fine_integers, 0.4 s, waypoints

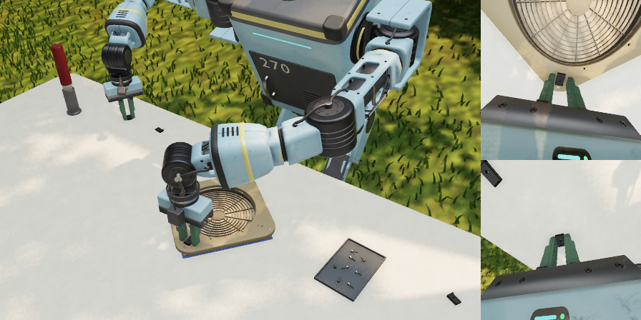R 285 -501 12, 0 0 -100, 88 -48 0, 15. L 606 40 42, 0 0 -100, -11 99 0, 23. Base. Camera 1142 593 837, -64 -48 -61, -59 81 -2
28505,-50058,1211,-27025,-15974,35,1496,60558,4014,4207,1683,-31338,-27,2308,0,0,0

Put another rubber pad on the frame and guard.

28528,-50074,1213,-27034,-15980,35,0,58919,8153,7104,2843,-31268,-25,3899,2,0,0
